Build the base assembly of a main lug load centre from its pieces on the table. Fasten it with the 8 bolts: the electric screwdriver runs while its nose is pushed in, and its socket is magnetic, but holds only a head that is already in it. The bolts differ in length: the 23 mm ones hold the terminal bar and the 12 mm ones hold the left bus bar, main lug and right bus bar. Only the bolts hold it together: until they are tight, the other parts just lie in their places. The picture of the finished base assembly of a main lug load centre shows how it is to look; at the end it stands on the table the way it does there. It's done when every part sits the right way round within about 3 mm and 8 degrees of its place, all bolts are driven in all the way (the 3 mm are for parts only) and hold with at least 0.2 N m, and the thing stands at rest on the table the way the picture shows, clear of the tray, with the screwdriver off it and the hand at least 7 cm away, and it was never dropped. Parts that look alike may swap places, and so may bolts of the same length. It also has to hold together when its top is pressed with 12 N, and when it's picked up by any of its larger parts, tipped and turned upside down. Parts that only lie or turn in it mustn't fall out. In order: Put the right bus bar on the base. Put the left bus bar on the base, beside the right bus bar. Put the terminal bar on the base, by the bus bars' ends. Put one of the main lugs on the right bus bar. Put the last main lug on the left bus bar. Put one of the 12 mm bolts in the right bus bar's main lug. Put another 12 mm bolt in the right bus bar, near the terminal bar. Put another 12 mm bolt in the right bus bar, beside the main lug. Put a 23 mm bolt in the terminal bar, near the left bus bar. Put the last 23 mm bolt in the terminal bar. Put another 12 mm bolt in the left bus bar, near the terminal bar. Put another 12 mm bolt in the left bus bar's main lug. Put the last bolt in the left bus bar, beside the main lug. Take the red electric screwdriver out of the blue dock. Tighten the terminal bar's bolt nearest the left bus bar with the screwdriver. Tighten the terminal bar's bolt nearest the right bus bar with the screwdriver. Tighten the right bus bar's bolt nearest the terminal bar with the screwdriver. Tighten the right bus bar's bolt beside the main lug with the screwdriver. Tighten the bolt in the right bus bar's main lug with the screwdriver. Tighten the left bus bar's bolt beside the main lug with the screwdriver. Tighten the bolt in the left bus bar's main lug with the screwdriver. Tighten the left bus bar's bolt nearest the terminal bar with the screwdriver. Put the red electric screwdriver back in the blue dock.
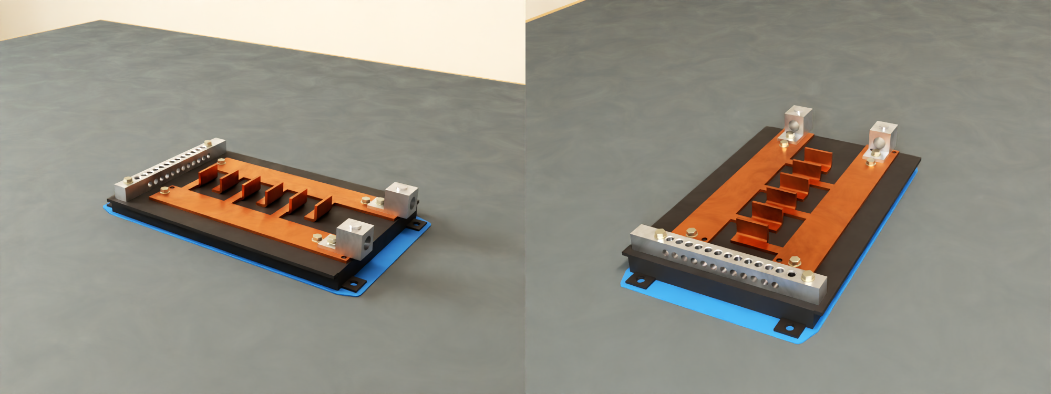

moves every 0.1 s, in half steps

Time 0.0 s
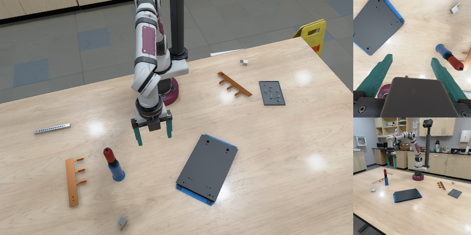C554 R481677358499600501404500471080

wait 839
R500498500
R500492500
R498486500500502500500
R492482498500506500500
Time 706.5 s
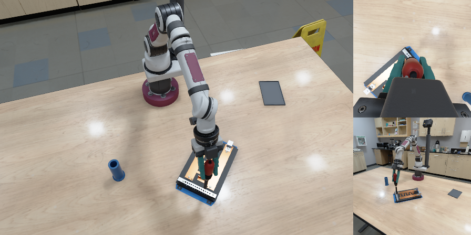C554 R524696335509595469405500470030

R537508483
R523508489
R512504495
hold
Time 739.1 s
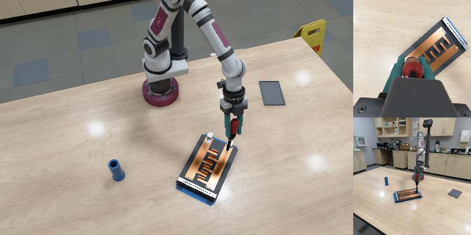C554 R547701377510594469404500471030

R500506502
R500506502
R500506502
R500506500
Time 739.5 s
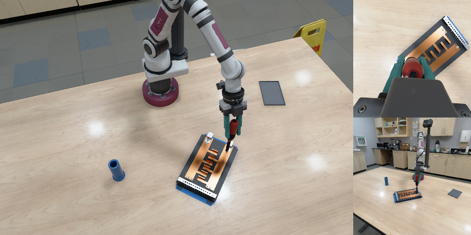C554 R547703377510594469404500471030

R500508500
R500508500
R500506500
R502506500
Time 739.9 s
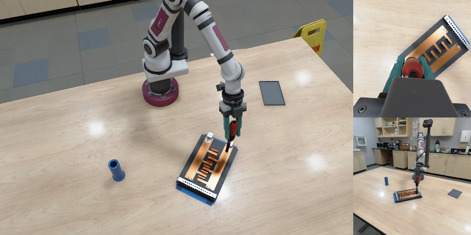C554 R547705377510595469404500471030

R500504500
R498504500
R498506501
R498506501
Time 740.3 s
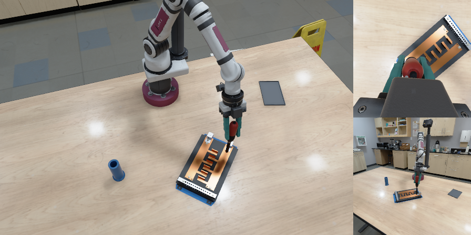C554 R547705377510595469404500471030

R498506501
R498508501
R498510501
hold
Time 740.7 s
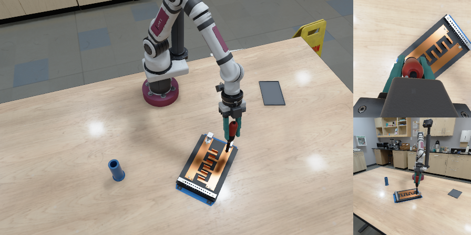C554 R547706377510594469404501471030

R498510500
hold
R498510500
R498510500
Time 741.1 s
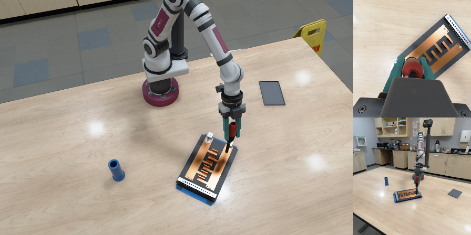C554 R547706377510594469404501471030

hold
R498508500
hold
R498508500
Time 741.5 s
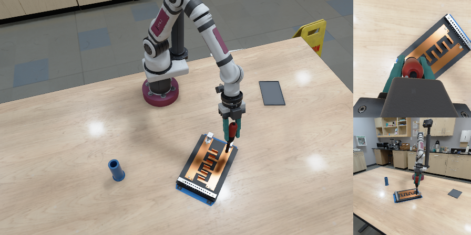C554 R547707377510594469404501471030

hold
R500508500
hold
R500510500
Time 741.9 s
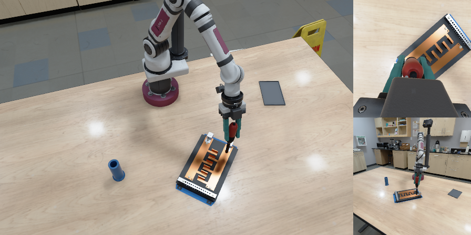C554 R547707377510595469404500471030

hold
hold
hold
hold
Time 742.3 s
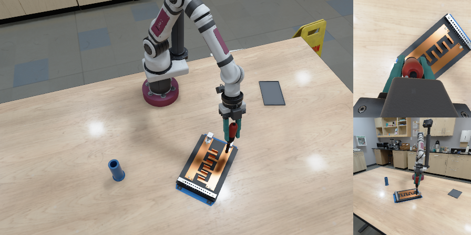C554 R547707377510595469404500471030

hold
hold
hold
hold
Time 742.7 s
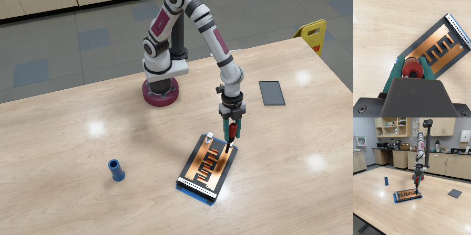C554 R547707377510595469404500471030

hold
hold
hold
hold
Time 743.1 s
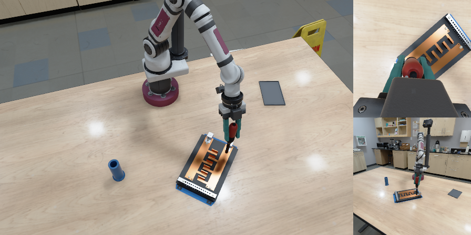C554 R547708377510595469405500470030

hold
hold
hold
hold
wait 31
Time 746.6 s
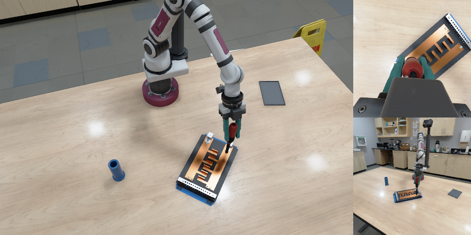C554 R547708377510595469404500471030

hold
hold
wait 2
R498504501
R500498502
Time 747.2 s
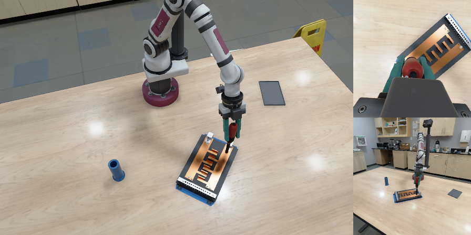C554 R547707377510595469404500471030

R500490502
R501480504
R502468509
R503464511
